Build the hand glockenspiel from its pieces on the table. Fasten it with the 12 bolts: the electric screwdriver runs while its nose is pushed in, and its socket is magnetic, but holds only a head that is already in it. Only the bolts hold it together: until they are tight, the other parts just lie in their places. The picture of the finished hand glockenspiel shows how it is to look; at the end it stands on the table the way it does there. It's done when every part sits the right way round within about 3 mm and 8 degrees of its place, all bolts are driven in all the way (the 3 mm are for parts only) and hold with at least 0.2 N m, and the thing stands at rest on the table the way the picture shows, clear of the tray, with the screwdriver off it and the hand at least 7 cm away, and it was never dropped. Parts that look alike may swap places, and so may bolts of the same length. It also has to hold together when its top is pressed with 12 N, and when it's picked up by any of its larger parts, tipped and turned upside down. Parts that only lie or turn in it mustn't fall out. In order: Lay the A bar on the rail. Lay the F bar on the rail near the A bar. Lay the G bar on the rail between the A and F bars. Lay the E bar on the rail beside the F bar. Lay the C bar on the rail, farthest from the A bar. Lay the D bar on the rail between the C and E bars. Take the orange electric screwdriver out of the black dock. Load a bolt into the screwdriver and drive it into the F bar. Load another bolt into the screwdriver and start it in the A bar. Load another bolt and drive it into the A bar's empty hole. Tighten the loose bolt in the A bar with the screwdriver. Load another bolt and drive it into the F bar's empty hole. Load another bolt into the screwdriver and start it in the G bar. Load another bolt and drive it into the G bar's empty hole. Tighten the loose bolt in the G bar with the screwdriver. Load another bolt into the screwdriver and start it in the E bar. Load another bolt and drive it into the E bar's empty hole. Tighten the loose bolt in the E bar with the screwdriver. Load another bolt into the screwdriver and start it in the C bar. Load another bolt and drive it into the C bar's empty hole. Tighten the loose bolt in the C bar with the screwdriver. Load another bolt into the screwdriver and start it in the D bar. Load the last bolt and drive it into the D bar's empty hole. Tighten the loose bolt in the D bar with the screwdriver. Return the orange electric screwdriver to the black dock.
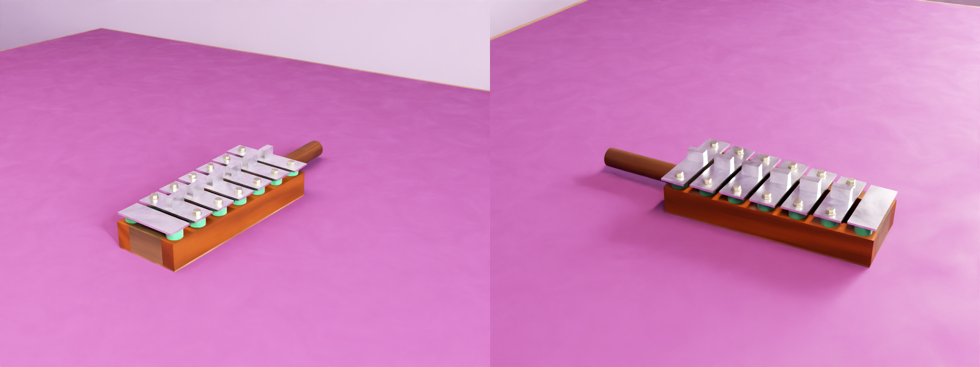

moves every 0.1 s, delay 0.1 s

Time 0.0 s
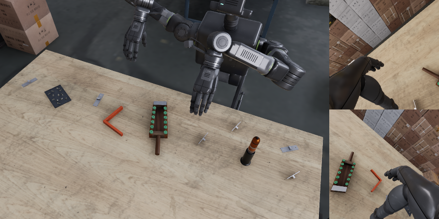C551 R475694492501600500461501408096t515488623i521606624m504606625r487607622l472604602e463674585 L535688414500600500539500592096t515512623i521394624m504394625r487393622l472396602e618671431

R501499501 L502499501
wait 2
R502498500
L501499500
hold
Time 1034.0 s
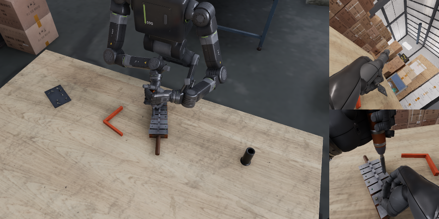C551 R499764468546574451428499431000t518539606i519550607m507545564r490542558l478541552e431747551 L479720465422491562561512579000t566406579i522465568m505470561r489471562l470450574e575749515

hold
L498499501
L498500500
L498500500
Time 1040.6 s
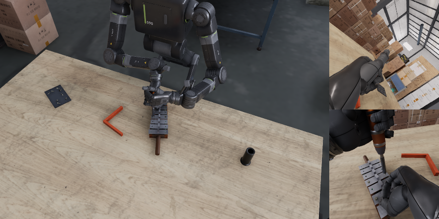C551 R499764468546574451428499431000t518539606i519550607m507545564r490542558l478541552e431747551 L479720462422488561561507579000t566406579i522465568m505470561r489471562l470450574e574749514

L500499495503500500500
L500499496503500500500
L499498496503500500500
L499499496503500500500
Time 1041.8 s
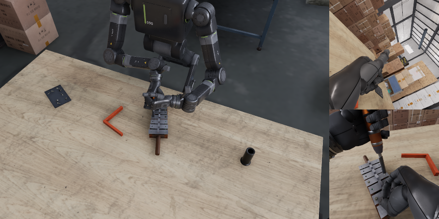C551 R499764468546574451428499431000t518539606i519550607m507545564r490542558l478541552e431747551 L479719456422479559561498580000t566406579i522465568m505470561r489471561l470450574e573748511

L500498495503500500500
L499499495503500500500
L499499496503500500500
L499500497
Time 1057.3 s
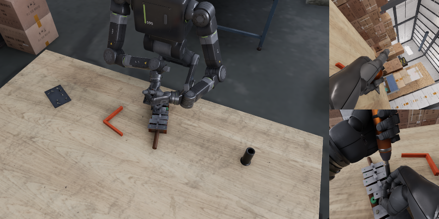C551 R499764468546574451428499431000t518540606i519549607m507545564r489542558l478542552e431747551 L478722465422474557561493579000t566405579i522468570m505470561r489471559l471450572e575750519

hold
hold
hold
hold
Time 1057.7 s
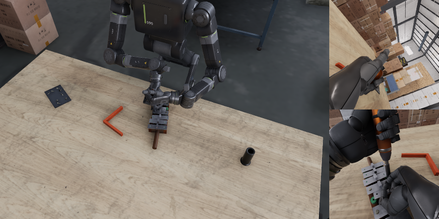C551 R499764468546574451428499431000t518540606i519549607m507545564r489542558l478542552e431747551 L478722465422474557561493579000t566405579i522468570m505470561r489471559l471450572e575750519

hold
hold
hold
hold
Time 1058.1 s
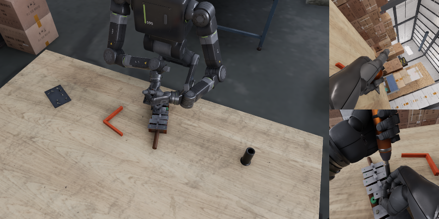C551 R499764468546574451428499431000t518540606i519549607m507545564r489542558l478542552e431747551 L478722465422474557561493579000t566405579i522468570m505470561r489471559l471450572e575750519

hold
hold
hold
hold
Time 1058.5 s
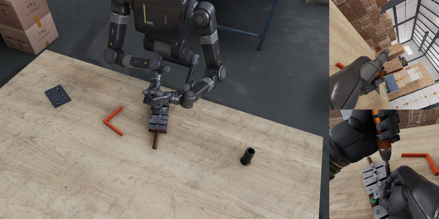C551 R499764468546574451428499431000t518540606i519549607m507545564r489542558l478542552e431747551 L478722465422474557561493579000t566405579i522468570m505470561r489471559l471450572e575750519

hold
hold
hold
hold
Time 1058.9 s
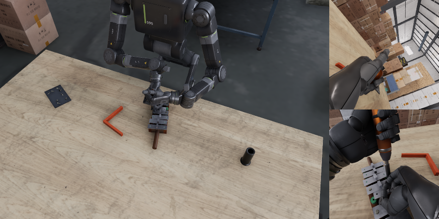C551 R499764468546574451428499431000t518540606i519549607m507545564r489542558l478542552e431747551 L478722465422474557561493579000t566405579i522468570m505470561r489471559l471450572e575750519

hold
hold
hold
hold
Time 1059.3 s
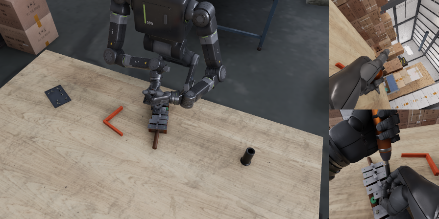C551 R499764468546574451428499431000t518540606i519549607m507545564r489542558l478542552e431747551 L478722465422474557561493579000t566405579i522468570m505470561r489471559l471450572e575750519

hold
hold
hold
hold
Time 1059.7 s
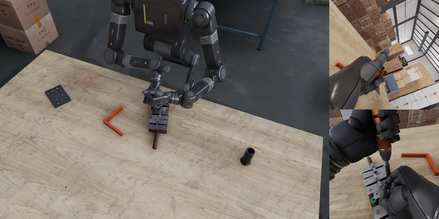C551 R499764468546574451428499431000t518540606i519549607m507545564r489542558l478542552e431747551 L478722465422474557561493579000t566405579i522468570m505470561r489471559l471450572e575750519

hold
hold
hold
hold
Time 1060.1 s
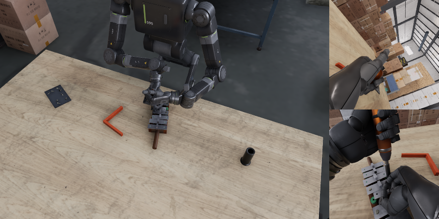C551 R499764468546574451428499431000t518540606i519549607m507545564r489542558l478542552e431747551 L478722465422474557561493579000t566405579i522468570m505470561r489471559l471450572e575750519

hold
hold
hold
hold
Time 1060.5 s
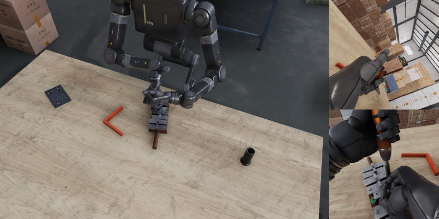C551 R499764468546574451428499431000t518540606i519549607m507545564r489542558l478542552e431747551 L478722465422474557561493579000t566405579i522468570m505470561r489471559l471450572e575750519

hold
hold
hold
hold
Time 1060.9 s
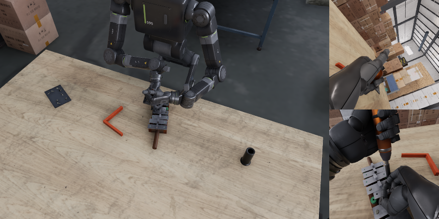C551 R499764468546574451428499431000t518540606i519549607m507545564r489542558l478542552e431747551 L478722465422474557561493579000t566405579i522468570m505470561r489471559l471450572e575750519

hold
hold
hold
hold
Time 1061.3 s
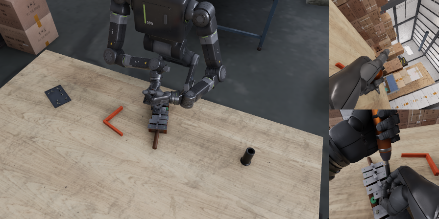C551 R499764468546574451428499431000t518540606i519549607m507545564r489542558l478542552e431747551 L478722465422474557561493579000t566405579i522468570m505470561r489471559l471450572e575750519

hold
hold
hold
hold
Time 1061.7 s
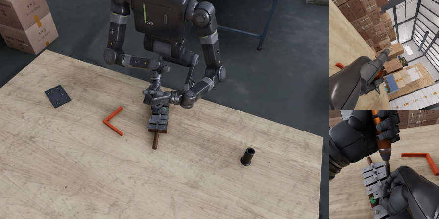C551 R499764468546574451428499431000t518540606i519549607m507545564r489542558l478542552e431747551 L478722465422474557561493579000t566405579i522468570m505470561r489471559l471450572e575750519

hold
hold
hold
hold
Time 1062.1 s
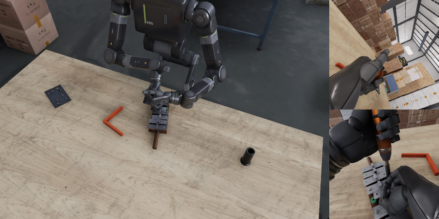C551 R499764468546574451428499431000t518540606i519549607m507545564r489542558l478542552e431747551 L478722465422474557561493579000t566405579i522468570m505470561r489471559l471450572e575750519

hold
hold
hold
hold
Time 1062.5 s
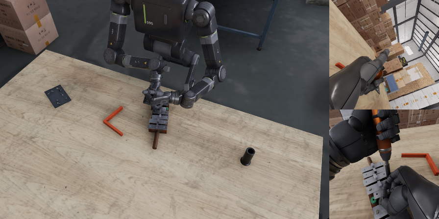C551 R499764468546574451428499431000t518540606i519549607m507545564r489542558l478542552e431747551 L478722465422474557561493579000t566405579i522468570m505470561r489471559l471450572e575750519

hold
hold
hold
hold
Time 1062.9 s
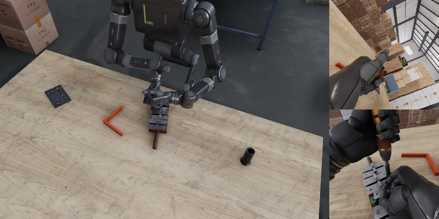C551 R499764468546574451428499431000t518540606i519549607m507545564r489542558l478542552e431747551 L478722465422474557561493579000t566405579i522468570m505470561r489471559l471450572e575750519

hold
hold
hold
hold
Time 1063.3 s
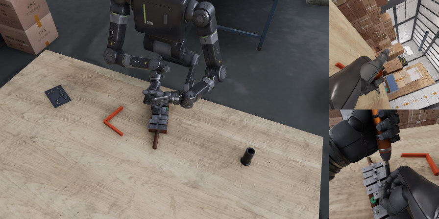C551 R499764468546574451428499431000t518540606i519549607m507545564r489542558l478542552e431747551 L478722465422474557561493579000t566405579i522468570m505470561r489471559l471450572e575750519

hold
hold
hold
hold
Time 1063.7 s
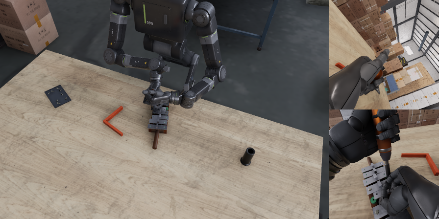C551 R499764468546574451428499431000t518540606i519549607m507545564r489542558l478542552e431747551 L478722465422474557561493579000t566405579i522468570m505470561r489471559l471450572e575750519

hold
hold
hold
hold
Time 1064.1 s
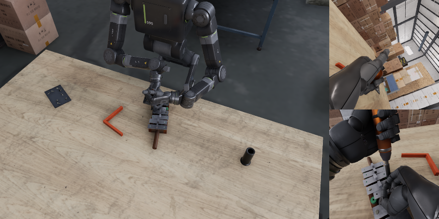C551 R499764468546574451428499431000t518540606i519549607m507545564r489542558l478542552e431747551 L478722465422474557561493579000t566405579i522468570m505470561r489471559l471450572e575750519

hold
hold
hold
hold
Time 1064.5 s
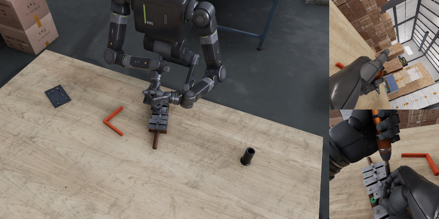C551 R499764468546574451428499431000t518540606i519549607m507545564r489542558l478542552e431747551 L478722465422474557561493579000t566405579i522468570m505470561r489471559l471450572e575750519

hold
hold
hold
hold
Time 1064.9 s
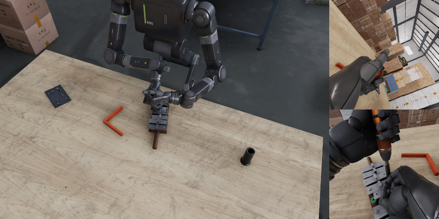C551 R499764468546574451428499431000t518540606i519549607m507545564r489542558l478542552e431747551 L478722465422474557561493579000t566405579i522468570m505470561r489471559l471450572e575750519

hold
hold
hold
hold
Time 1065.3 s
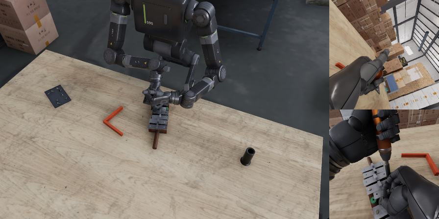C551 R499764468546574451428499431000t518540606i519549607m507545564r489542558l478542552e431747551 L478722465422474557561493579000t566405579i522468570m505470561r489471559l471450572e575750519

hold
hold
hold
hold
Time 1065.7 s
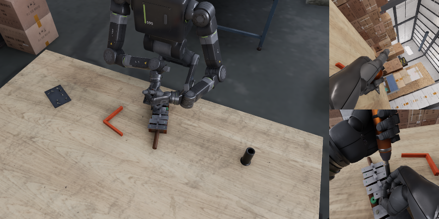C551 R499764468546574451428499431000t518540606i519549607m507545564r489542558l478542552e431747551 L478722465422474557561493579000t566405579i522468570m505470561r489471559l471450572e575750519

hold
hold
hold
hold
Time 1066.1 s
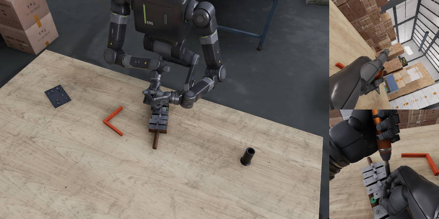C551 R499764468546574451428499431000t518540606i519549607m507545564r489542558l478542552e431747551 L478722465422474557561493579000t566405579i522468570m505470561r489471559l471450572e575750519

hold
hold
hold
hold
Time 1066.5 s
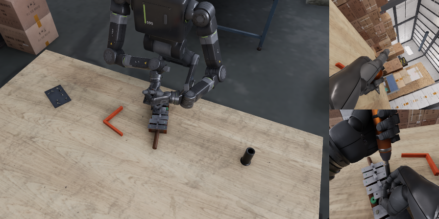C551 R499764468546574451428499431000t518540606i519549607m507545564r489542558l478542552e431747551 L478722465422474557561493579000t566405579i522468570m505470561r489471559l471450572e575750519

hold
hold
hold
hold
